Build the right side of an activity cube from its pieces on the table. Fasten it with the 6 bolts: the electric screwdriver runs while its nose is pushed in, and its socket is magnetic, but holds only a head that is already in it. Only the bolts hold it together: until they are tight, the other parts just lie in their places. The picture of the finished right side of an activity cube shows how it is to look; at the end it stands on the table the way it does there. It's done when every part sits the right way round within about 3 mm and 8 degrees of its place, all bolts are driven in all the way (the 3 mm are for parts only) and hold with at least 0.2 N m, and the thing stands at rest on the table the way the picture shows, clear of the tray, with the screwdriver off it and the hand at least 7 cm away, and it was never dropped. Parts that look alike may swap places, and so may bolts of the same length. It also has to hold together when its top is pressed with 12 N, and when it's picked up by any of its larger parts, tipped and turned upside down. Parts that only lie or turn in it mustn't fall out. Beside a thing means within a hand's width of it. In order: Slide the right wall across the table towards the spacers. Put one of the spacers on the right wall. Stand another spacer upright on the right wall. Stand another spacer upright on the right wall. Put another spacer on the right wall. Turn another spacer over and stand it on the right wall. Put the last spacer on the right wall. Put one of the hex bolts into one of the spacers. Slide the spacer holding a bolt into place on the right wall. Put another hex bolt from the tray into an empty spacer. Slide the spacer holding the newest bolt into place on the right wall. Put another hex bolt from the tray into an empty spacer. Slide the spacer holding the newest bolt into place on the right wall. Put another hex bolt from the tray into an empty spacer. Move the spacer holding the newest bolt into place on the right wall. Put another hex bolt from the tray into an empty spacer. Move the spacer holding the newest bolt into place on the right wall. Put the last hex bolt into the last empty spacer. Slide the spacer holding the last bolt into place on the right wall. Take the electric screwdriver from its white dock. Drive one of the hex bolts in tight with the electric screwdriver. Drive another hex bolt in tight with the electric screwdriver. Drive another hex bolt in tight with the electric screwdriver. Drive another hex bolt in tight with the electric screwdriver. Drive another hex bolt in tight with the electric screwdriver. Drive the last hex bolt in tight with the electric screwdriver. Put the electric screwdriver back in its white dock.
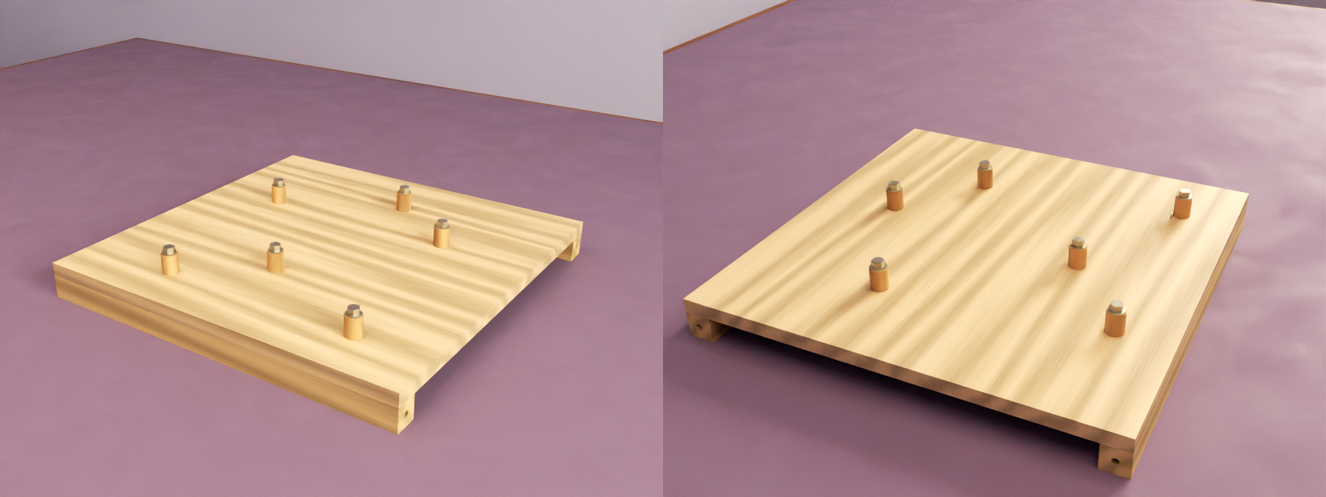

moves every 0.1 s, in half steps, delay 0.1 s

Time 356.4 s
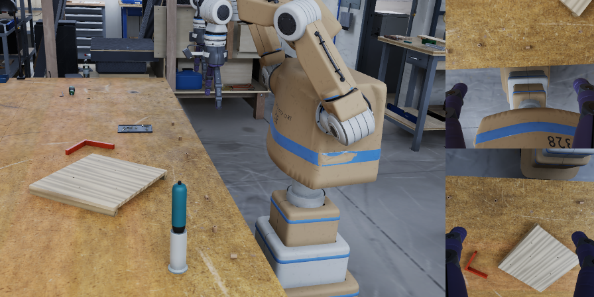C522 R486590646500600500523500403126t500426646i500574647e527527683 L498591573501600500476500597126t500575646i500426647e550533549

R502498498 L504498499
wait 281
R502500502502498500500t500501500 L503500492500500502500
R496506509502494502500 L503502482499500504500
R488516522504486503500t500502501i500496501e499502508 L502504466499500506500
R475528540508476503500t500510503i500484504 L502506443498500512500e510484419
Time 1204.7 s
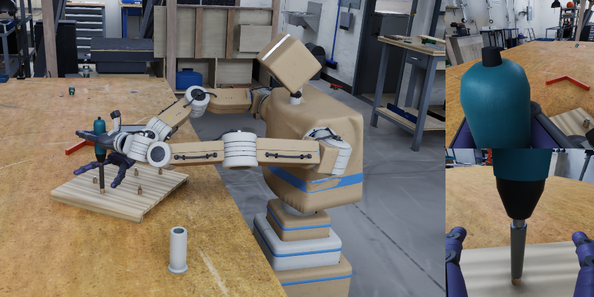C522 R415655565449521416415501552126t500425646i500574647e482620668 L409625581424506565565501576000t500478643i500470657e519613529

Lt501465466i499556482
Lt501465466i499556482
Lt501465466i499556482
Lt501465466i499556482
Lt501465466i499556482
L504502501t501465466i499556482
L504498501t501465466i499556482
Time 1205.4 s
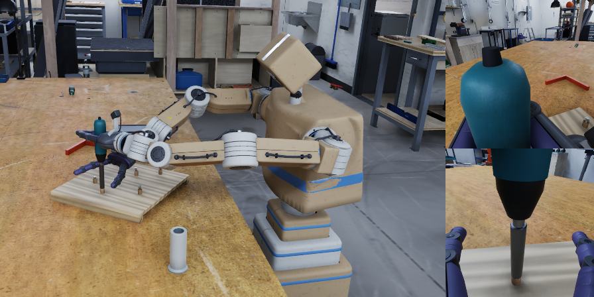C522 R415655565449521416415501552126t500425646i500574647e482620668 L409625581424506565565501576000t500478643i500470657e519613529

L504494501t501465466i499556482
L504494503t501465466i499556482
Lt501465466i499556482
Lt501465466i499556482
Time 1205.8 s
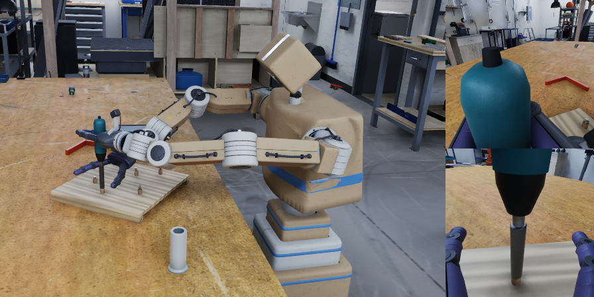C522 R415655565449521416415501552126t500425646i500574647e482620668 L409624581424506565565500576000t500478643i500470657e519613529

Lt501465466i499556482
Lt501465466i499556482
Lt501465466i499556482
Lt501465466i499556482
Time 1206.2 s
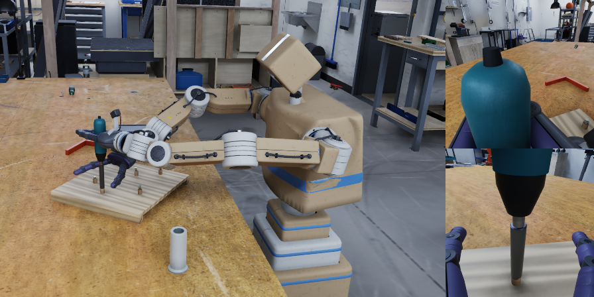C522 R415655565449521416415501552126t500425646i500574647e482620668 L409624581424506565565500576000t500478643i500470657e519613529

Lt501465466i499556482
Lt501465466i499556482
Lt501465466i499556482
Lt501465466i499556482
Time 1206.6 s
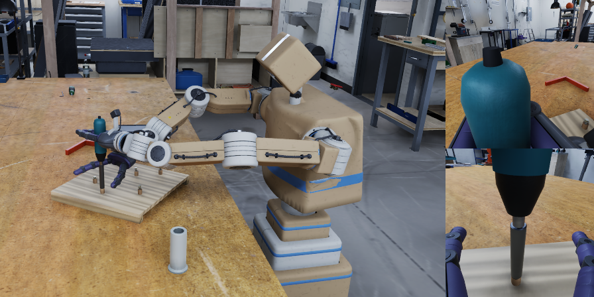C522 R415655565449521416415501552126t500425646i500574647e482620668 L409624581424506565565500576000t500478643i500470657e519613529

Lt501465466i499556482
Lt501465466i499556482
Lt501465466i499556482
Lt501465466i499556482
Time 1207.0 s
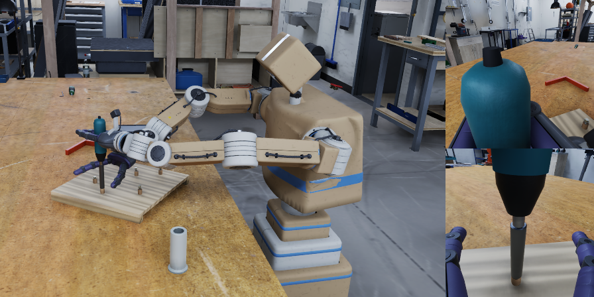C522 R415655565449521416415501552126t500425646i500574647e482620668 L409624581424506565565500576000t500478643i500470657e519613529

Lt501465466i499556482
Lt501465466i499556482
Lt501465466i499556482
Lt501465466i499556482
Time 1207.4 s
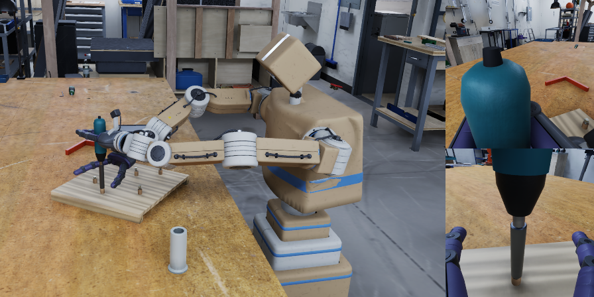C522 R415655565449521416415501552126t500425646i500574647e482620668 L409624581424506565565500576000t500478643i500470657e519613529

Lt501465466i499556482
Lt501465466i499556482
Lt501465466i499556482
Lt501465466i499556482
Lt501465466i499556482
Lt501465466i499556482
Lt501465466i499556482
Lt501465466i499556482
Lt502465466i499556482
Lt502465466i499556482
Lt502465466i498556482
Lt502465466i498556482
Lt502465466i498556482
Lt502465466i498556482
Lt502465466i498556482
Lt502465466i498556482
Lt502465466i498556482
L504492501t502465466i498556482
L504488501t502465466i498556482
L506482503t502465466i498556482
L506474503t502465466i498556482
L506464503t502465466i498556482
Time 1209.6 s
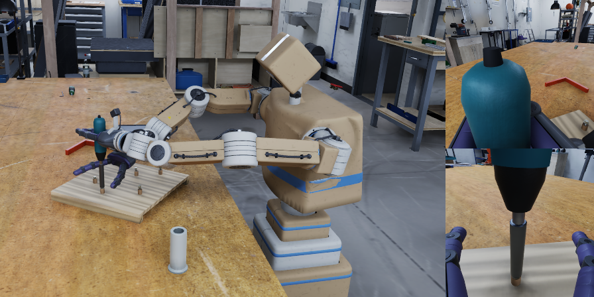C522 R415655565449521416415501552126t500425646i500574647e482620668 L409622581424505565565500576000t500478643i500470657e519612529

L504460503t502465466i498556482
L504462503t502465466i498556482
L504470503t502465466i498556482
Lt502465466i498556482
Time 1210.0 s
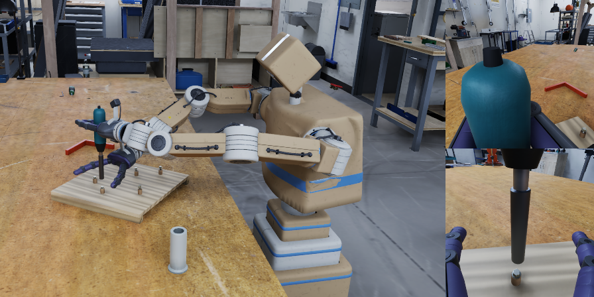C522 R415655565449521416415501552126t500425646i500574647e482620668 L409615581424505565565500576000t500478643i500470657e520609529

Lt502465466i498556482
L506494501t502465466i498556482
Lt502465466i498556482
Lt502465466i498556482
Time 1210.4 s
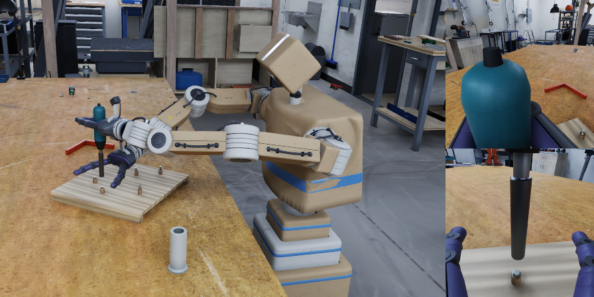C522 R415655565449521416415501552126t500425646i500574647e482620668 L409614581424505565565500576000t500478643i500470657e520608529

Lt502465466i498556482
Lt502465466i498556482
Lt502465466i498556482
L504496503t502465466i498556482
Lt502465466i498556482
Lt502465466i498556482
Lt502465466i498556482
Lt502465466i498556482
Lt502465466i498556482
Lt502465466i498556482
Lt502465466i498556482
Lt502465466i498556482
Lt502465466i498556482
Lt502465466i498556482
Lt502465466i498556482
Lt502465466i498556482
Lt502465466i498556482
Lt502465466i498556482
Lt502465466i498556482
Lt502465466i498556482
Lt502465466i498556482
Lt502465466i498556482
Lt502465466i498556482
Lt502465466i498556482
Lt502465466i498556482
Lt502465466i498556482
Lt502465466i498556482
Lt502465466i498556482
Lt502465466i498556482
Lt502465466i498556482
Lt502465466i498556482
Lt502465466i498556482
Lt502465466i498556482
Lt502465466i498556482
Lt502465466i498556482
Lt502465466i498556482
Lt502465466i498556482
Lt502465466i498556482
Lt502465466i498556482
Lt502465466i498556482
Lt502465466i498556482
Lt502465466i498556482
Lt502465466i498556482
Lt502465466i498556482
Lt502465466i498556482
Lt502465466i498556482
Lt502465466i498556482
Lt502465466i498556482
Lt502465466i498556482
Lt502465466i498556482
Lt502465466i498556482
Lt502465466i498556482
Lt502465466i498556482
Lt502465466i498556482
Lt502465466i498556482
Lt502465466i498556482
Lt502465466i498556482
Lt502465466i498556482
Lt502465466i498556482
Lt502465466i498556482
R506496503 L506496501498498500500t502465466i498556482
R515496505 L512496500498492500500t502465466i498556482
R531496508 L525496498498484500500t502465466i498556482
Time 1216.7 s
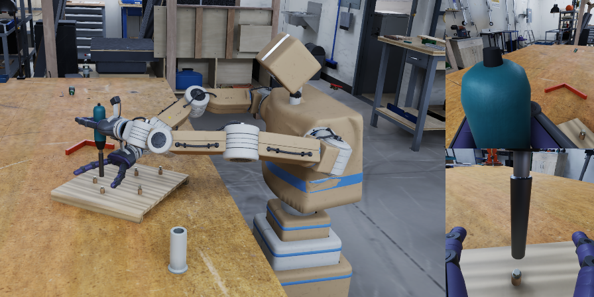C522 R415655565449521416415501552126t500425646i500574647e482620669 L409615581424505564564501576000t500478643i500470657e521607528

R553496512 L542496495500474498500t502465466i498556482
R571498513 L554496492500464498500t502465466i498556482
R585498516 L565496488498456498500t502465466i498556482
R587498516500500502500 L568496486498454498500t502465466i498556482
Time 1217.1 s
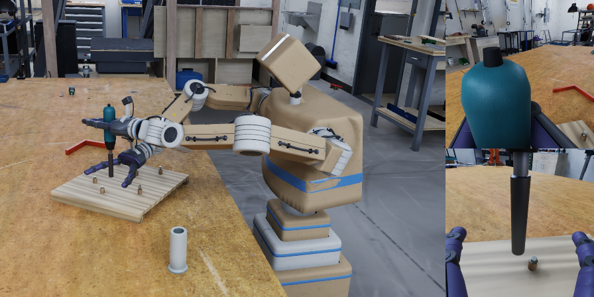C522 R427655567449520416415500552126t500425646i500574647e481613675 L418615579412505547547500588000t500478643i500470657e530596520

R583496515 L568496486498456498500t502465466i498556482
R571498513500500500500 L557496488498462500500t502465466i498556482
R551498508 L540496491498472500500t502465466i498556482e505474519
R533498506 L525496497498482500500t502465466i498556482
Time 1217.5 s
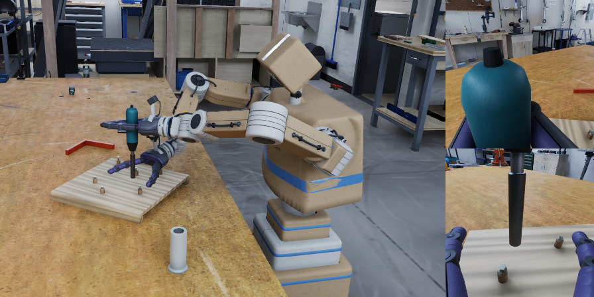C522 R443655570449520417415500553126t500425646i500574647e481609678 L431615575402505520520500598000t500478643i500470657e534589520

L510496500t502465466i498556482
R506496501 Lt502465466i498556482
L502496502t502465466i498556482
Lt502465466i498556482
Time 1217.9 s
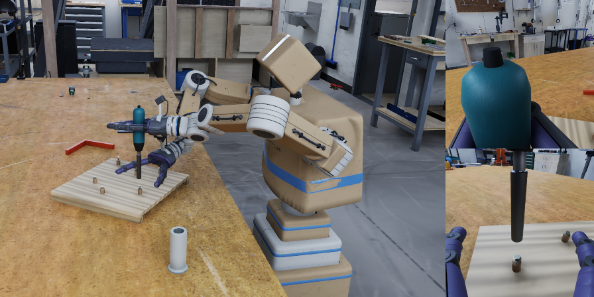C522 R445655570449520417415500552126t500425646i500574647e481609678 L432615575401505514514500599000t500478643i500470657e534588521

L502494502500498498500t502465466i498556482
L502496502t502465466i498556482
Lt502465466i498556482
Lt502465466i498556482
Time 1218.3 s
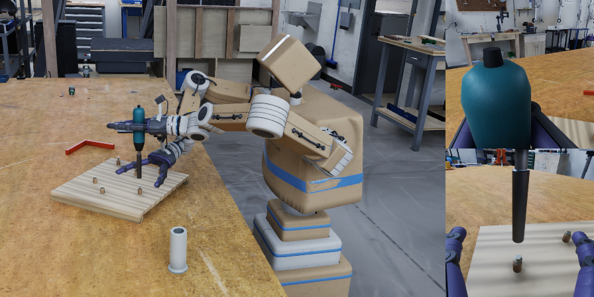C522 R445655570449520417415500552126t500425646i500574647e481609678 L432615575401505514514500599000t500478643i500470657e534588521

Lt502465466i498556482
Lt502465466i498556482
Lt502465466i498556482
Lt502465466i498556482
Lt502465466i498556482
Lt502465466i498556482
Lt502465466i498556482
Lt502465466i498556482
Lt502465466i498556482
Lt502465466i498556482
Lt502465466i498556482
Lt502465466i498556482
Lt502465466i498556482
Lt502465466i498556482
Lt502465466i498556482
Lt502465466i498556482
Lt502465466i498556482
Lt502465466i498556482
Lt502465466i498556482
Lt502465466i498556482
Lt502465466i498556482
Lt502465466i498556482
Lt502465466i498556482
Lt502465466i498556482
Lt502465466i498556482
Lt502465466i498556482
Lt502465466i498556482
Lt502465466i498556482
Lt502465466i498556482
Lt502465466i498556482
Lt502465466i498556482
Lt502465466i498556482
Lt502465466i498556482
Lt502465466i498556482
Lt502465466i498556482
Lt502465466i498556482
Lt502465466i498556482
Lt502465466i498556482
Lt502465466i498556482
Lt502465466i498556482
Lt502465466i498556482
Lt502465466i498556482
Lt502465466i498556482
Lt502465466i498556482
Lt502465466i498556482
Lt502465466i498556482
Lt502465466i498556482
Lt502465466i498556482
Lt502465466i498556482
Lt502465466i498556482
Lt502465466i498556482
Lt502465466i498556482
Lt502465466i498556482
L502498502500498498500t502465466i498556482
L503502505500496498500t502465466i498556482
L503508505500496498500t502465466i498556482
L502512502t502465466i498556482
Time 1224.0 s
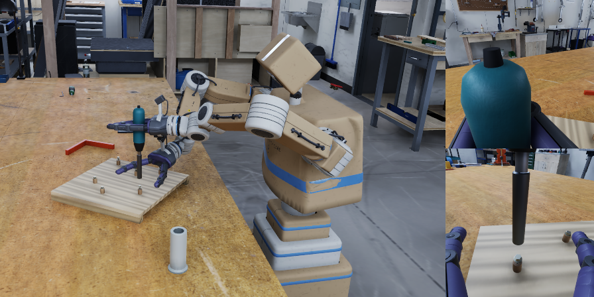C522 R445655570449520417415500552126t500425646i500574647e481609678 L433615575401506512512499599000t500478643i500470657e533588522

L502516500t502465466i498556482
L502516500t502465466i498556482
L504510501t502465466i498556482
L504506503t502465466i498556482
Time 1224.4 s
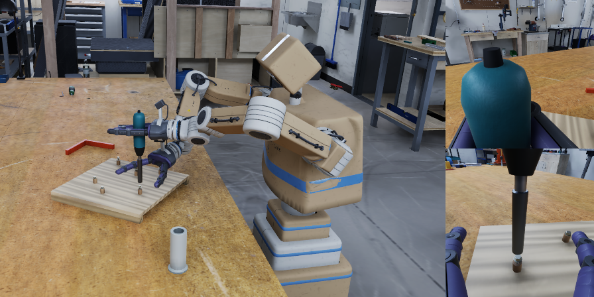C522 R445655570449520417415500552126t500425646i500574647e481609678 L432619575401506511511499599000t500478643i500470657e532590522

R502496502 Lt502465466i498556482
Lt502465466i498556482
Lt502465466i498556482
Lt502465466i498556482
L502496500t502465466i498556482
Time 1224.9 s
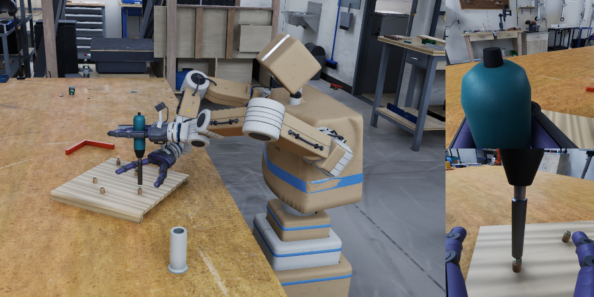C522 R445655570449520417415500552126t500425646i500574647e481609679 L433620575401506512511499599000t500478643i500470657e532590522

Lt502465466i498556482
Lt502465466i498556482
Lt502465466i498556482
Lt502465466i498556482
Lt502465466i498556482
Lt502465466i498556482
Lt502465466i498556482
Lt502465466i498556482
Lt502465466i498556482
Lt502465466i498556482
Lt502465466i498556482
Lt502465466i498556482
Lt502465466i498556482
Lt502465466i498556482
Lt502465466i498556482
Lt502465466i498556482
Lt502465466i498556482
Lt502465466i498556482
Lt502465466i498556482
Lt502465466i498556482
Lt502465466i498556482
Lt502465466i498556482
Lt502465466i498556482
Lt502465466i498556482
Lt502465466i498556482
Lt502465466i498556482
Lt502465466i498556482
Lt502465466i498556482
L502496502t502465466i498556482
L501498504t502465466i498556482
L501500504t502465466i498556482
Lt502465466i498556482
L504500503t502465466i498556482
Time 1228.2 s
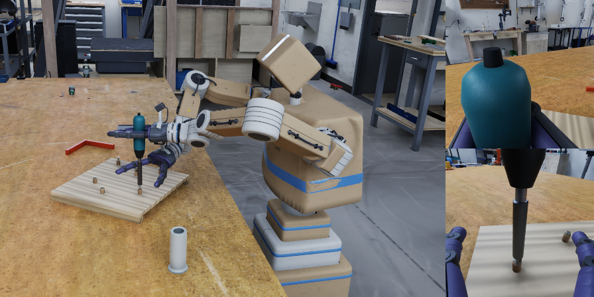C522 R445655570449520417415500552126t500425646i500574647e481609678 L432621575401506512511499599000t500478643i500470657e532590522

L504502503t502465466i498556482
L502502502t502465466i498556482
Lt502465466i498556482
Lt502465466i498556482
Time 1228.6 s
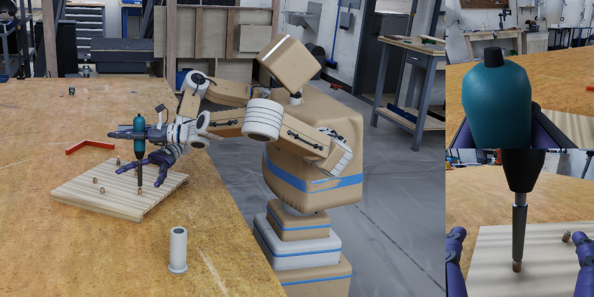C522 R445655570449520417415500552126t500425646i500574647e481609678 L432621575401506511511499599000t500478643i500470657e531591523

Lt502465466i498556482
Lt502465466i498556482
Lt502465466i498556482
Lt502465466i498556482
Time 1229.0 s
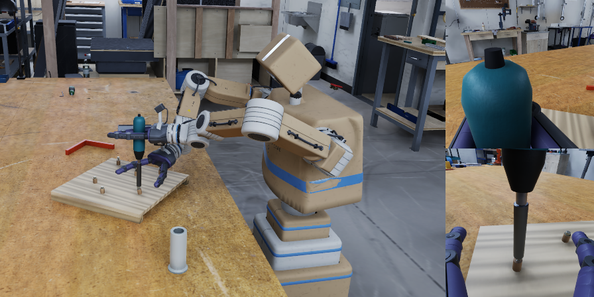C522 R445655570449520417415500552126t500425646i500574647e481609678 L432622575401506512512500599000t500478643i500470657e531591523

Lt502465466i498556482
Lt502465466i498556482
Lt502465466i498556482
Lt502465466i498556482
Lt502465466i498556482
Lt502465466i498556482
Lt502465466i498556482
Lt502465466i498556482
Lt502465466i498556482
Lt502465466i498556482
Lt502465466i498556482
Lt502465466i498556482
Lt502465466i498556482
Lt502465466i498556482
Lt502465466i498556482
Lt502465466i498556482
Lt502465466i498556482
Lt502465466i498556482
Lt502465466i498556482
Lt502465466i498556482
Lt502465466i498556482
Lt502465466i498556482
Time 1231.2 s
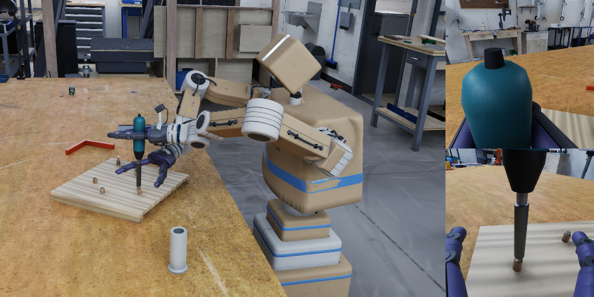C522 R445655570449520417415500552126t500425646i500574647e481609678 L432622575401506512512500599000t500478643i500470657e531591523

Lt502465466i498556482
Lt502465466i498556482
Lt502465466i498556482
Lt502465466i498556482
Lt502465466i498556482
Lt502465466i498556482
Lt502465466i498556482
Lt502465466i498556482
Lt502465466i498556482
Lt502465466i498556482
Lt502465466i498556482
Lt502465466i498556482
Lt502465466i498556482
Lt502465466i498556482
Lt502465466i498556482
Lt502465466i498556482
Lt502465466i498556482
Lt502465466i498556482
Lt502465466i498556482
L502492500t502465466i498556482
L502488500t502465466i498556482
L502484500t502465466i498556482
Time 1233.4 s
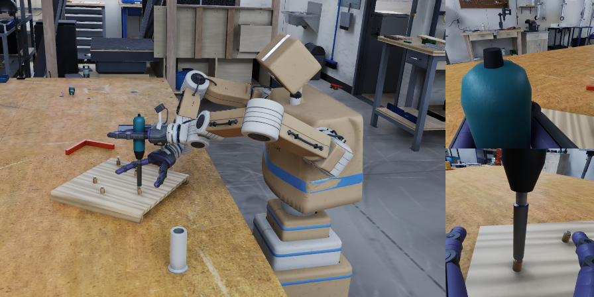C522 R445655570449520417415500552126t500425646i500574647e481609678 L432621575401506512512499599000t500478643i500470657e532590522

L504484501t502465466i498556482
L504486503t502465466i498556482
L502490502t502465466i498556482
L502492502t502465466i498556482
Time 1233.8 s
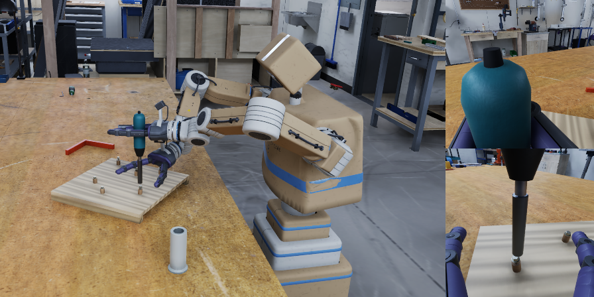C522 R445655570449520417415500552126t500425646i500574647e481609679 L432619575401506512512499599000t500478643i500470657e532590522

Lt502465466i498556482
Lt502465466i498556482
Lt502465466i498556482
Lt502465466i498556482
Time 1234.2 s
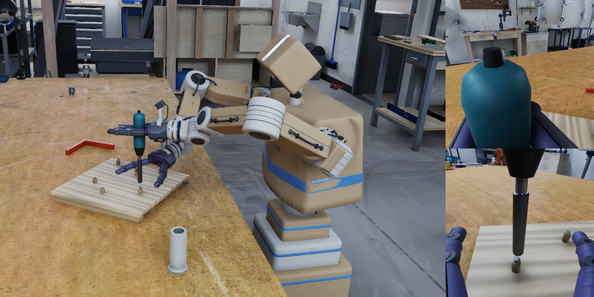C522 R445655570449520417415500552126t500425646i500574647e481609679 L432619575401506512511499599000t500478643i500470657e532589522

Lt502465466i498556482
Lt502465466i498556482
Lt502465466i498556482
Lt502465466i498556482
Lt502465466i498556481
Lt502465466i498556481
Lt502465466i498556482
Lt502465466i498556482
Lt502465466i498556482
Lt502465466i498556482
Lt502465466i498556482
Lt502465466i498556482
Lt502465466i498556482
Lt502465466i498556482
Lt502465466i498556482
Lt502465466i498556482
Lt502465466i498556482
Lt502465466i498556482
Lt502465466i498556482
Lt502465466i498556482
Lt502465466i498556482
Lt502465466i498556482
Lt502465466i498556482
Lt502465466i498556482
Lt502465466i498556482
Lt502465466i498556482
Lt502465466i498556482
Lt502465466i498556481
Lt502465466i498556481
Lt502465466i498556482
Lt502465466i498556482
Lt502465466i498556482
Lt502465466i498556482
Lt502465466i498556482
Lt502465466i498556482
Lt502465466i498556482
Lt502465466i498556482
Lt502465466i498556482
Lt502465466i498556482
Lt502465466i498556482
Lt502465466i498556482
Lt502465466i498556482
Lt502465466i498556482
Lt502465466i498556482
Lt502465466i498556482
Lt502465466i498556482
Lt502465466i498556482
Lt502465466i498556482
Lt502465466i498556482
Lt502465466i498556482
Lt502465466i498556482
L502492502t502465466i498556482
L502488502t502465466i498556482
L502482502t502465466i498556482
L504480501t502465466i498556482
L504484501t502465466i498556482
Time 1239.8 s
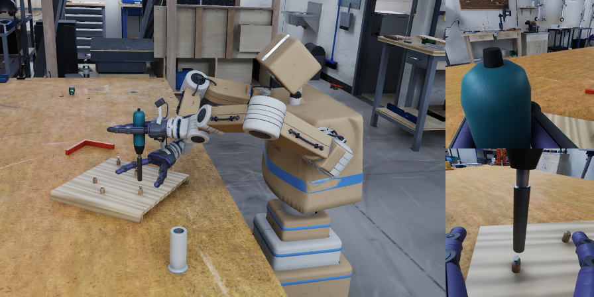C522 R445655570449520417415500552126t500425646i500574647e481609678 L432616576401506512512499599000t500478643i500470657e533588523

Lt502465466i498556482
Lt502465466i498556482
Lt502465466i498556482
Lt502465466i498556482
Lt502465466i498556482
Lt502465466i498556482
Lt502465466i498556482
Lt502465466i498556482
Lt502465466i498556482
Lt502465466i498556482
Lt502465466i498556482
Lt502465466i498556482
Lt502465466i498556482
Lt502465466i498556482
Lt502465466i498556482
Lt502465466i498556482
Lt502465466i498556482
Lt502465466i498556482
Lt502465466i498556482
Lt502465466i498556482
Lt502465466i498556482
Lt502465466i498556482
Lt502465466i498556482
Lt502465466i498556482
Lt502465466i498556482
Lt502465466i498556482
Lt502465466i498556482
Lt502465466i498556482
Lt502465466i498556482
Lt502465466i498556482
Lt502465466i498556482
Lt502465466i498556482
Lt502465466i498556482
Lt502465466i498556482
Lt502465466i498556482
Lt502465466i498556482
Lt502465466i498556482
Lt502465466i498556482
Lt502465466i498556482
Lt502465466i498556482
Lt502465466i498556482
Lt502465466i498556482
Lt502465466i498556482
Lt502465466i498556482
Lt502465466i498556482
Lt502465466i498556482
Lt502465466i498556482
Lt502465466i498556482
Lt502465466i498556482
Lt502465466i498556482
Lt502465466i498556482
Lt502465466i498556482
Lt502465466i498556482
Lt502465466i498556482
Lt502465466i498556482
Lt502465466i498556482
Lt502465466i498556482
Lt502465466i498556482
Lt502465466i498556482
Lt502465466i498556482
Lt502465466i498556482
Lt502465466i498556482
Lt502465466i498556482
Lt502465466i498556482
Lt502465466i498556482
Lt502465466i498556482
Lt502465466i498556482
Lt502465466i498556482
Lt502465466i498556482
Lt502465466i498556482
Lt502465466i498556482
Lt502465466i498556482
Lt502465466i498556482
Lt502465466i498556482
Lt502465466i498556482
Lt502465466i498556482
Lt502465466i498556482
Lt502465466i498556482
Lt502465466i498556482
Lt502465466i498556482
Lt502465466i498556482
Lt502465466i498556482
Lt502465466i498556482
Lt502465466i498556482
Lt502465466i498556482
Lt502465466i498556482
Lt502465466i498556482
Lt502465466i498556482
Lt502465466i498556482
Lt502465466i498556482
Lt502465466i498556482
Lt502465466i498556482
Lt502465466i498556481
Lt502465466i498556481
Lt502465466i498556482
Lt502465466i498556482
Lt502465466i498556482
Lt502465466i498556482
Lt502465466i498556482
Lt502465466i498556482
Lt502465466i498556482
Lt502465466i498556482
Lt502465466i498556482
Lt502465466i498556482
L507500505498504500500t502465466i498556482
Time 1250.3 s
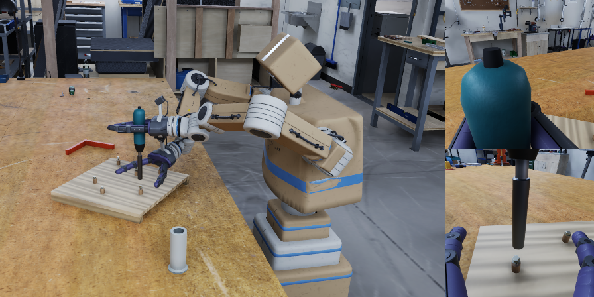C522 R445655570449520417415500552126t500425646i500574647e481609678 L432616575401506512511499599000t500478643i500470657e533588523

L509506506498506500500t502465466i498556482
L508512503t502465466i498556482
L504516501t502465466i498556482
L502512502t502465466i498556482
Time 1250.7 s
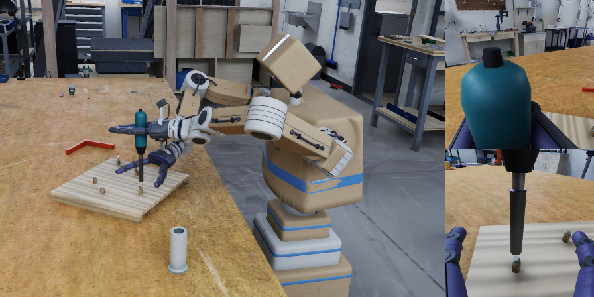C522 R445655570449520417415500552126t500425646i500574647e481609679 L433619576401506514514500599000t500478643i500470657e533590521

L502506502t502465466i498556482
L502502500t502465466i498556482
Lt502465466i498556482
Lt502465466i498556482
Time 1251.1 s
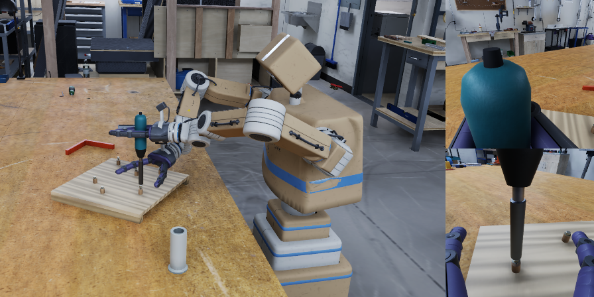C522 R445655570449520417415500552126t500425646i500574647e481609678 L433620576401505514514500599000t500478643i500470657e532590521

Lt502465466i498556482
Lt502465466i498556482
Lt502465466i498556482
Lt502465466i498556482
Lt502465466i498556482
Lt502465466i498556482
Lt502465466i498556482
Lt502465466i498556482
Lt502465466i498556482
Lt502465466i498556482
Lt502465466i498556482
Lt502465466i498556482
Lt502465466i498556482
Lt502465466i498556482
Lt502465466i498556482
Lt502465466i498556482
Lt502465466i498556482
Lt502465466i498556482
Lt502465466i498556482
Lt502465466i498556482
Lt502465466i498556482
Lt502465466i498556482
Lt502465466i498556482
Lt502465466i498556482
Lt502465466i498556482
Lt502465466i498556482
Lt502465466i498556482
Lt502465466i498556482
Lt502465466i498556482
Lt502465466i498556482
Lt502465466i498556482
L502498502t502465466i498556482
Lt502465466i498556482
L502500502t502465466i498556482
L504500501t502465466i498556482
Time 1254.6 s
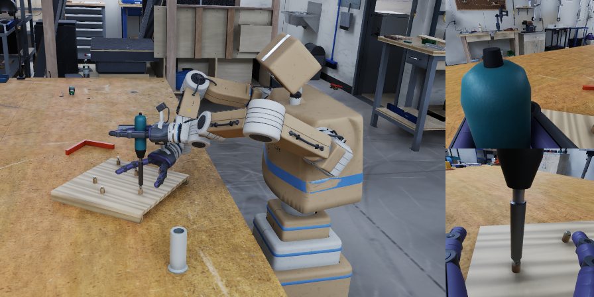C522 R445655570449520417415500552126t500425646i500574647e481609678 L433621576401505514514500599000t500478643i500470657e532591521

L504502501t502465466i498556482
Lt502465466i498556482
L502498502t502465466i498556482
Lt502465466i498556482
